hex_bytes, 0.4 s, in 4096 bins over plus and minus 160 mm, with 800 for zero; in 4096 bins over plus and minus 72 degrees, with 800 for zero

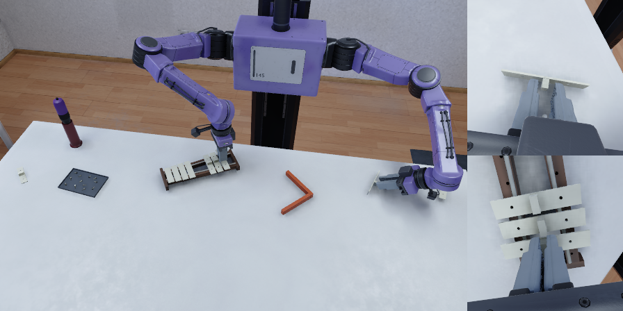R -51 988 957, 0 100 0, -35 0 94, 7. L 503 1013 848, -65 64 42, 54 0 84, 18. Base. Camera 1040, -1 72 70, 100 1 0

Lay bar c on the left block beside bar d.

8017FD84380C805801EE97F78018417FA7FF804CDD800800800
